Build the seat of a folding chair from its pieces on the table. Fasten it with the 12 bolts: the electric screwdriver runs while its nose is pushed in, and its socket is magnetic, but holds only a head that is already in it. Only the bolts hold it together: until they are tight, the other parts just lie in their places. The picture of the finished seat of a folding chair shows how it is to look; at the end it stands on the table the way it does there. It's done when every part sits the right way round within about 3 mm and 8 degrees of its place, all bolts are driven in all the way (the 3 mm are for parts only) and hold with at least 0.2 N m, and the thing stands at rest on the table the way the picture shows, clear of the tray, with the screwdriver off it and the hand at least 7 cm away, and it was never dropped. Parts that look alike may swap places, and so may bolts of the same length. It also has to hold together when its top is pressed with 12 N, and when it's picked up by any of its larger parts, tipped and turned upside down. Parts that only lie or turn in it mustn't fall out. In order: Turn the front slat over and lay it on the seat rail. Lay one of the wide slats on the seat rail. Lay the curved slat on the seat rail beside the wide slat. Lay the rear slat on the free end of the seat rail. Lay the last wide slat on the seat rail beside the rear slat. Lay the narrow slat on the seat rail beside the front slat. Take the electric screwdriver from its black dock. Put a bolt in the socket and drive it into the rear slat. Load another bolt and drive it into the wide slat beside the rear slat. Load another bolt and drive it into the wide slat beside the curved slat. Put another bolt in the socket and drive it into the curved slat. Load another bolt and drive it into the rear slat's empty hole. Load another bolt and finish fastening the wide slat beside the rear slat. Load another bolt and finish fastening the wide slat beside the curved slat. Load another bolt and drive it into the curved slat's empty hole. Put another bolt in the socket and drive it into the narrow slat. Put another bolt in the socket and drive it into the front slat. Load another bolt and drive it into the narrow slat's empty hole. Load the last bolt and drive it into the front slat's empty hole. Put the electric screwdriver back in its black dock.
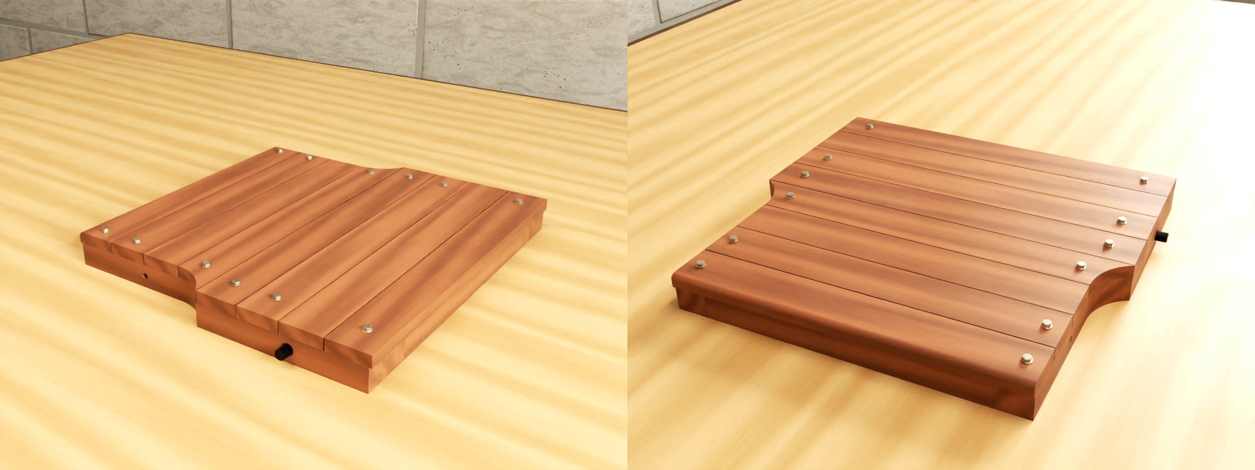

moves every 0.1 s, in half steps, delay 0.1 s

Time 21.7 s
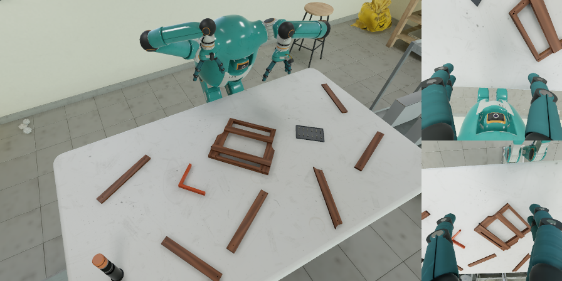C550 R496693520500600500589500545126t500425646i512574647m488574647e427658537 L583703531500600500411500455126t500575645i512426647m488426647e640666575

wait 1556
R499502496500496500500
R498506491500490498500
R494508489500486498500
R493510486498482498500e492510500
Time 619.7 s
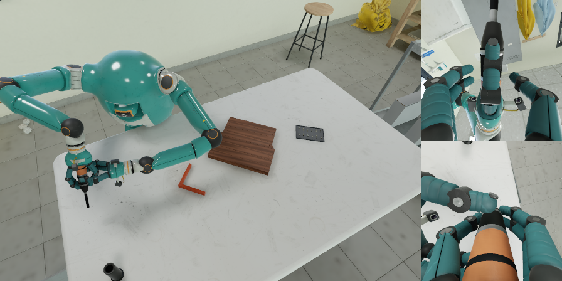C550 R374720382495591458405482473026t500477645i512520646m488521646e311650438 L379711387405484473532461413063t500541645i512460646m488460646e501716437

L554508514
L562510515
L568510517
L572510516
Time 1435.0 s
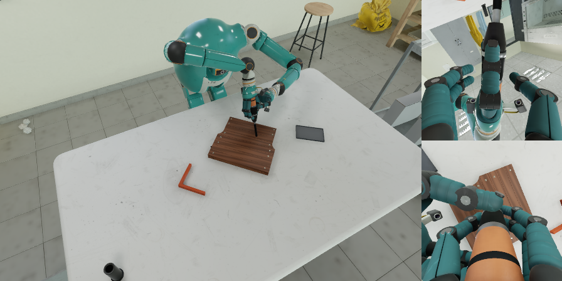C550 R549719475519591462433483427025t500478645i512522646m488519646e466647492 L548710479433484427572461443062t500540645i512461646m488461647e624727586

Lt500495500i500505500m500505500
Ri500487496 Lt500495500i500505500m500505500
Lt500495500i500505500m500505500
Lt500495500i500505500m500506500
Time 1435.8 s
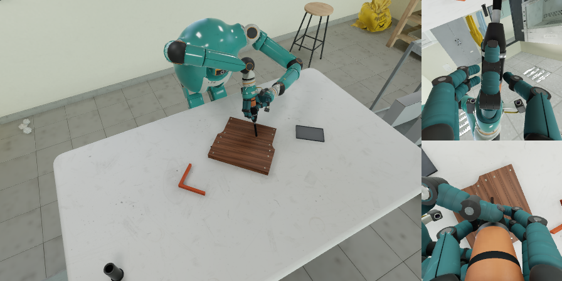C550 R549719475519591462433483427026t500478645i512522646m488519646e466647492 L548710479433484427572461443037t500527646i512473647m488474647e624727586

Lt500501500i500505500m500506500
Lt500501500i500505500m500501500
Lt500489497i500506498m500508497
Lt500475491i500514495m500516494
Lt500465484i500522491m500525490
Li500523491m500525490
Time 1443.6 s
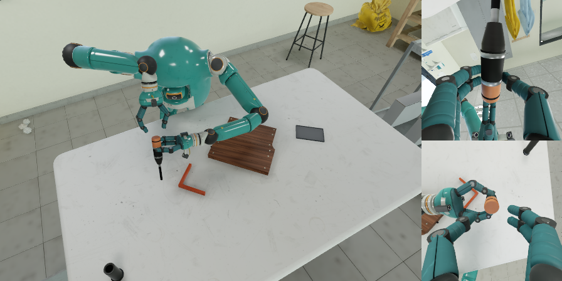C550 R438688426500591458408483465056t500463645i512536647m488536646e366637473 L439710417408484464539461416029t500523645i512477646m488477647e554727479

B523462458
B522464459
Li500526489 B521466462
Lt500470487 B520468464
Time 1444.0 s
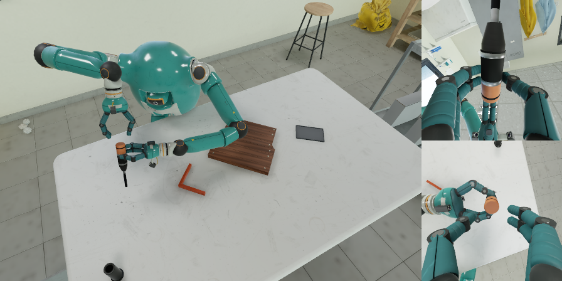C550 R401688418494591458404484478056t500463645i512536647m488536646e334637475 L400710409404484478527461412029t500523645i512477646m488477647e521727452

B519470466
B518472469
B516475472
B514478475
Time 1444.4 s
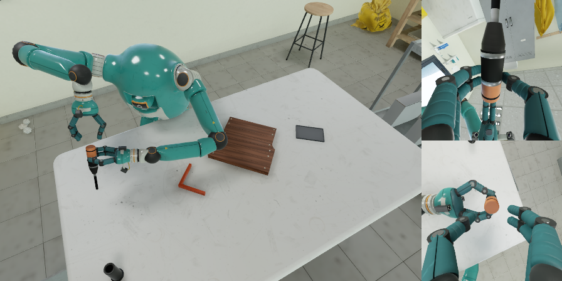C550 R374688415490591459402484488056t500463645i512536647m488536646e314637479 L373710406402484487518461409029t500523645i512477646m488477647e498727437

B513481478
B511484482
B508487486
B506490489
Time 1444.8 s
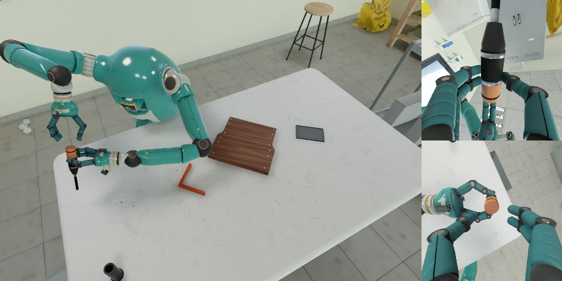C550 R358688415487591460402484494056t500463645i512536647m488536646e303637482 L356710406401484494512461409029t500523645i512477646m488477647e484727430

R502498502 B504494493
hold
hold
hold
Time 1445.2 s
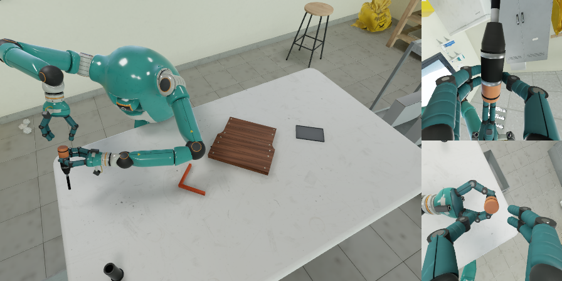C550 R353688415487591460401484496056t500463645i512536647m488536646e300637482 L351710406401484495511461408029t500523645i512477646m488477647e481727429

hold
hold
hold
hold
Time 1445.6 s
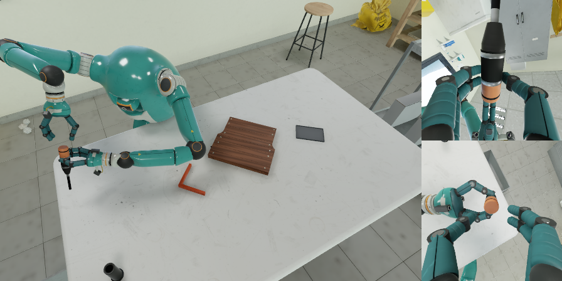C550 R354688415487591460401483496056t500463645i512536647m488536646e301637482 L352710406401484495511461408029t500523645i512477646m488477647e481727429

hold
hold
hold
L500500500
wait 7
L503494495500498498500
L509490486503496497500t500471487
L518484471505494495500
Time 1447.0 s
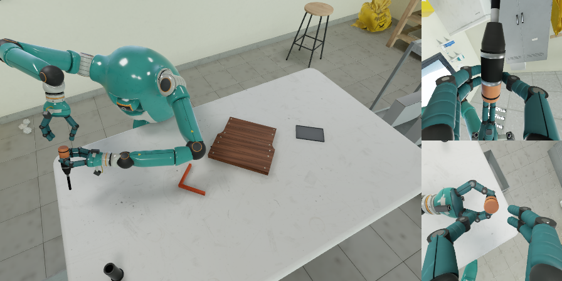C550 R354688415487591460401483496056t500463645i512536647m488536646e301637482 L352710405401485495511462408029t500523645i512477646m488477647e481727428

L530480457508490491500
L537470443511486488500
L541466431513484486500
L546468422515480487500
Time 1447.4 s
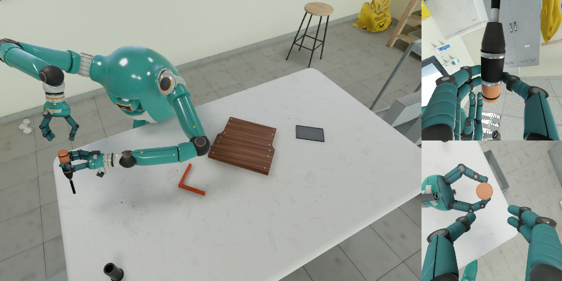C550 R354688415487591460401483496056t500463645i512536647m488536646e301637482 L359705395401493485516467407029t500523645i512477646m488477647e488710425

L548470420515480489500
L550472421512478490500
L549472423512478492500
L549476423514476493500
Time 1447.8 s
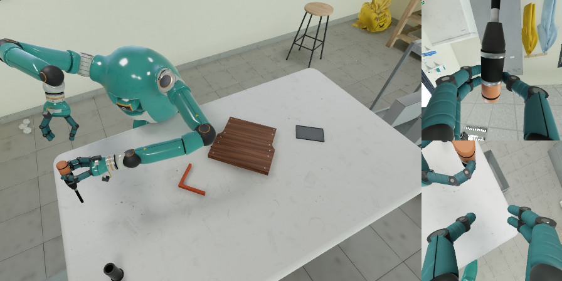C550 R354688415487591460401483496056t500463645i512536647m488536646e301637482 L368700379404502472527474407029t500523645i512477646m488477647e492697425

L549478423511474494500
L549478423511474496500
L550480421511474498500
L550482419508474502500
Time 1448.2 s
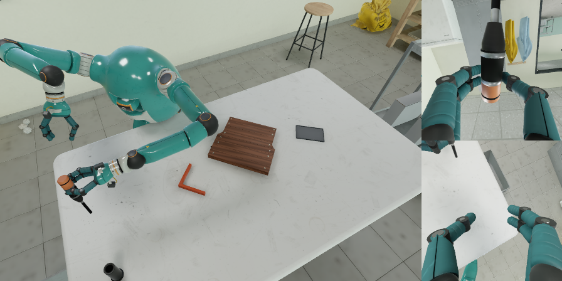C550 R354688415487591460401483496056t500463645i512536647m488536646e301637482 L380694360412509453545483412029t500523645i512477646m488477647e494682427

L548486418507474504500
L549490416507474504500
L548492418505474505500
L550498419503472507500
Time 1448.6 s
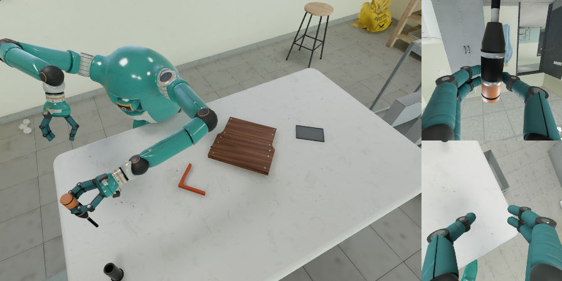C550 R354688415487591460401483496056t500463645i512536647m488536646e301637482 L390692344421510440559488420029t500523645i512477646m488477647e493679427

L548500420502474509500
L548500420501474513500
L547504424499476512500
L543510432497478512500t500471488
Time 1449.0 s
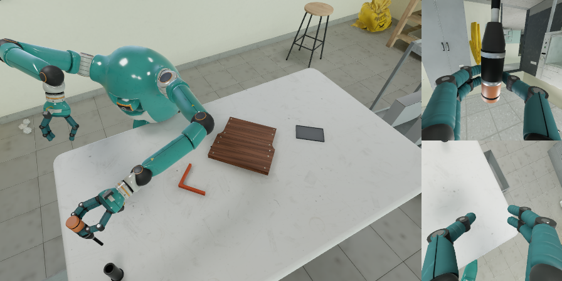C550 R354688415487591460401483496056t500463645i512536647m488536646e301637482 L401692326433506426574494433029t500523645i512477646m488478647e490683424

L535514444498482510500
L525524462498486508500
L515524477499490506500t500470487
L509524488
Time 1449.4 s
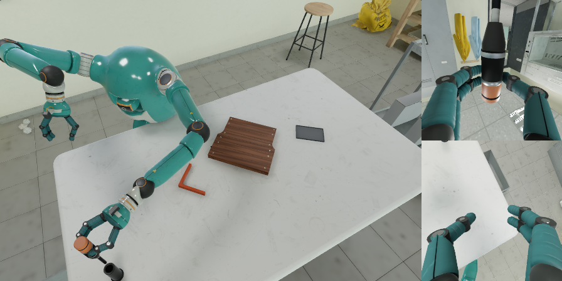C550 R354688415487591460401483496056t500463645i512536647m488536646e301637482 L409695313443501418582499443029t500524645i512478646m488478646e486693422

L503514497
L500508500
hold
hold
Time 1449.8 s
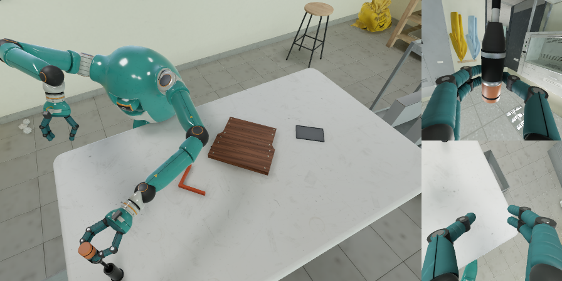C550 R354688415487591460401483496056t500463645i512536647m488536646e301637482 L410699311445500416584500445029t500524645i512478646m488478646e484698422

hold
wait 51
L500502500
L500508500
L500520502
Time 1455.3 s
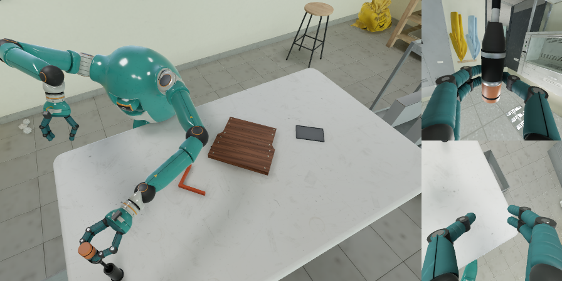C550 R354688415487591460401483496056t500463645i512536647m488536646e301637482 L410700311445500416584500445029t500524645i512478646m488478646e484699422

L502532502
L502546502
L500554500498500500500
L500562502
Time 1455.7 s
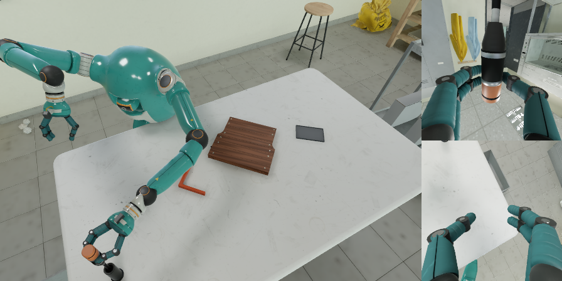C550 R354688415487591460401483496056t500463645i512536647m488536646e301637482 L410708312445500416584500445029t500524645i512478646m488478646e483708423

L502562502
L502554502
L500544500
L500534500
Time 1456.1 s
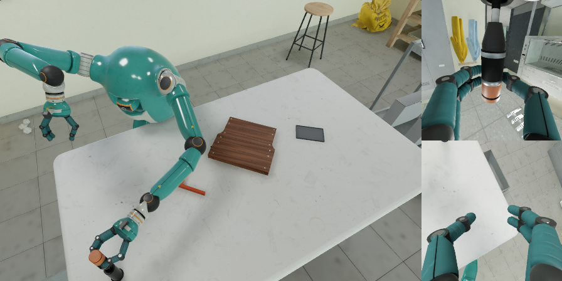C550 R354688415487591460401483496056t500463645i512536647m488536646e301637482 L410721312445500416584500445029t500524645i512478646m488478646e480719425

L502524500
L500512500
L498508500
hold
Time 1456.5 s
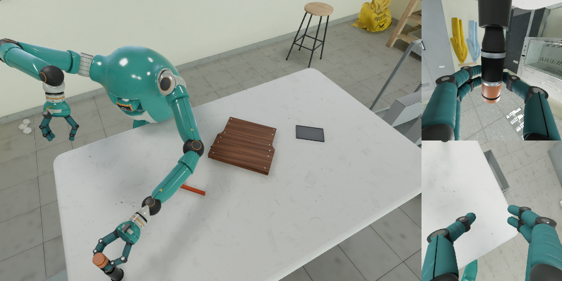C550 R354688415487591460401483496056t500463645i512536647m488536646e301637482 L410726312445500416584500445029t500524645i512478646m488478646e479723426

hold
hold
hold
hold
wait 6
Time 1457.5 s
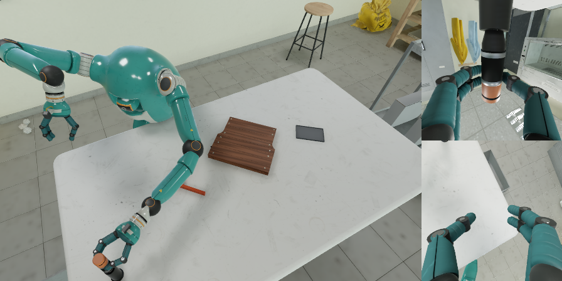C550 R354688415487591460401483496056t500463645i512536647m488536646e301637482 L410726311445500416584500445029t500524645i512478646m488478646e478723426

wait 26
L502500502t500478492i500518493m500519493
Lt500493498i500506498m500506498
Lt500501500i500499500m500499500
L500498500t500502500i500498500m500498500
Lt500503500i500497500m500497500
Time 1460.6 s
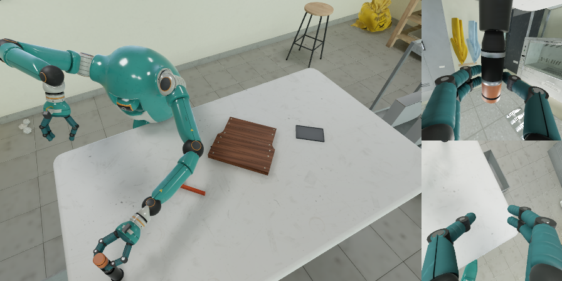C550 R354688415487591460401483496056t500463645i512536647m488536646e301637482 L410726312445500416584500445032t500525645i512476646m488477646e479723426

Lt500504500i500496500m500495500
Lt500513500i500487500m500487500
Lt500513500i500487500m500486500
hold
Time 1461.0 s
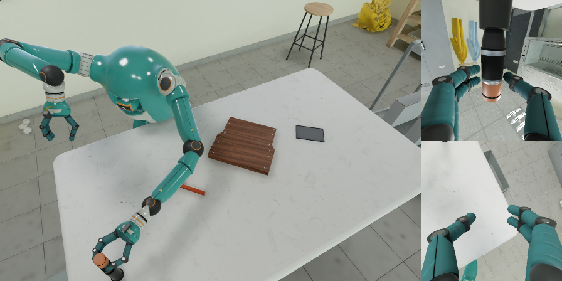C550 R354688415487591460401483496056t500463645i512536647m488536646e301637482 L410726312445500416584500445050t500535645i512468646m488468647e479723426

hold
hold
Li500498501
hold
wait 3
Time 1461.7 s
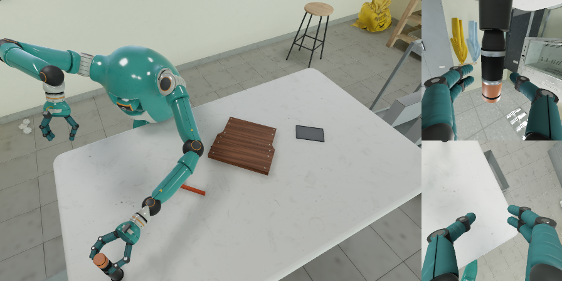C550 R354688415487591460401483496056t500463645i512536647m488536646e301637482 L410726312445500416584500445064t500541645i512459647m488460646e479723426

L502500502
L508500512
L515500524
L526502540
L536502553
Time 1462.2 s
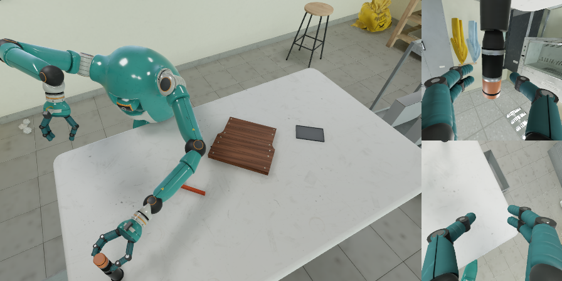C550 R354688415487591460401483496056t500463645i512536647m488536646e301637482 L412726315445500416584500445064t500541645i512459647m488460646e485724429

L538502561
L535498557
L528498543
L518500529
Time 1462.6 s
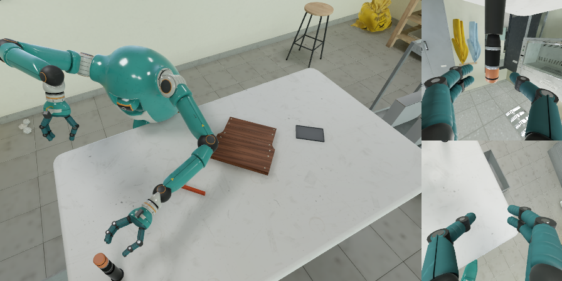C550 R354688415487591460401483496056t500463645i512536647m488536646e301637482 L420726328445500416584500445064t500541645i512459647m488460646e498724437

hold
L503500503
hold
hold
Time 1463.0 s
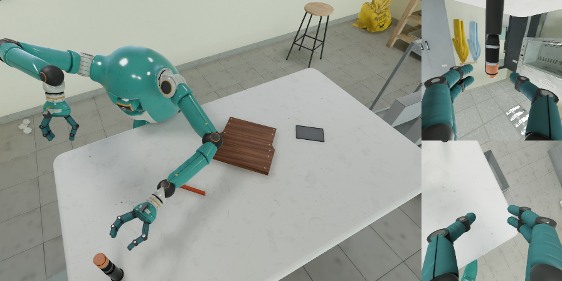C550 R354688415487591460401483496056t500463645i512536647m488536646e300637482 L422726330445500416584500445064t500541645i512459647m488460646e500724438

hold
hold
hold
hold
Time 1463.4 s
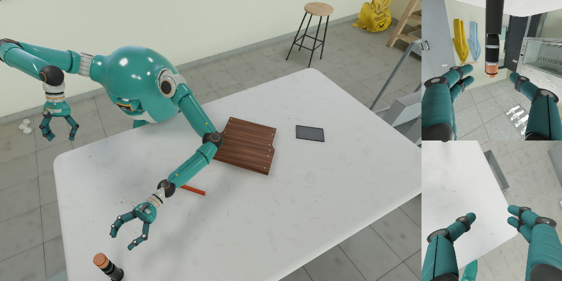C550 R354688415487591460401483496056t500463645i512536647m488536646e301637482 L422726330445500416584500445064t500541645i512459647m488460646e500724438

hold
hold
hold
hold
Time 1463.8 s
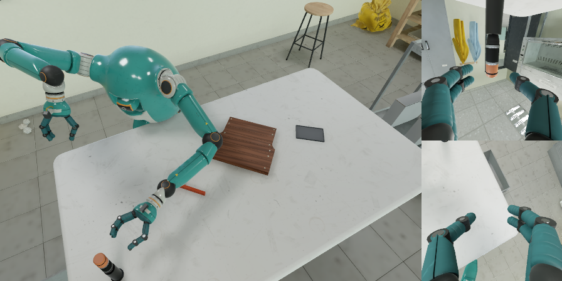C550 R354688415487591460401483496056t500463645i512536647m488536646e301637482 L422726330445500416584500445064t500541645i512459647m488460646e500724438

done
